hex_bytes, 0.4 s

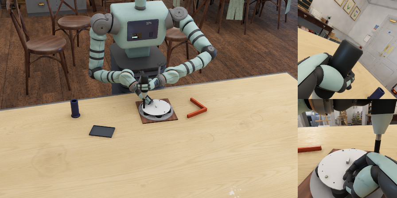R 39 1026 1602, 74 67 7, 10 -1 -99, 0, tips 12 43 86, 17 40 90, 6 37 62. L -47 883 1535, -98 16 7, 7 -1 100, 0, tips 17 -44 100, 20 -50 104, 4 -33 98. Base. Camera 1050, 1 53 85, 100 -2 0

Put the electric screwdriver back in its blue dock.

800800800800800800FFF8008008008008008008008008008308027F0800800800FFF800800800800800800800800800800800800
